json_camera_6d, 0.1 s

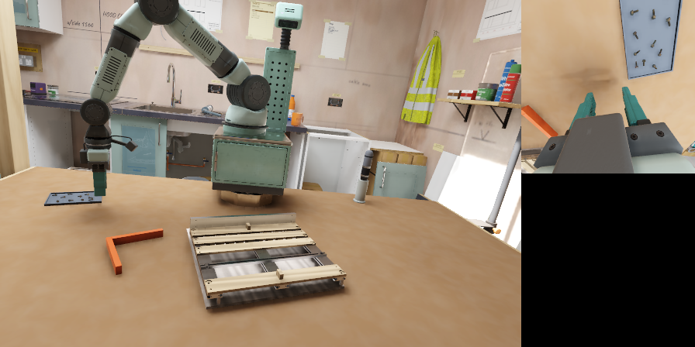R -468 43 884, -10 95 28, -39 -30 87, 50. Camera 1160, 11 -96 -27
{"arm": {"position": [-0.468, 0.043, 0.884], "rotation": [-0.913, 0.021, -0.407, -0.395, -0.297, 0.870], "gripper": 0.050}}

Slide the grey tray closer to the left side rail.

{"arm": {"position": [-0.522, 0.039, 0.885], "rotation": [-0.913, 0.016, -0.407, -0.393, -0.297, 0.870], "gripper": 0.050}}
